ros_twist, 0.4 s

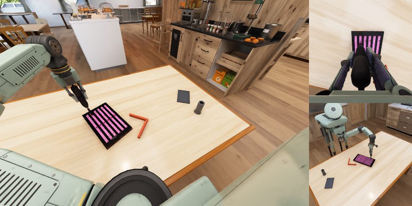R 774 140 185, 0 0 -100, 36 -93 0, 31. Base. Head -26 45. Camera 229 -36 551, 63 -31 -71, -44 -90 0

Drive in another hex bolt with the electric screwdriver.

twist: {linear: {x: 0.015, y: 0.001, z: -0.003}, angular: {x: 0.00, y: 0.00, z: 0.00}}
gripper: {position: 0.001}
cmd_vel: {linear: {x: 0.000, y: 0.000}, angular: {z: 0.000}}
head: {pan: 0.00, tilt: 0.00}
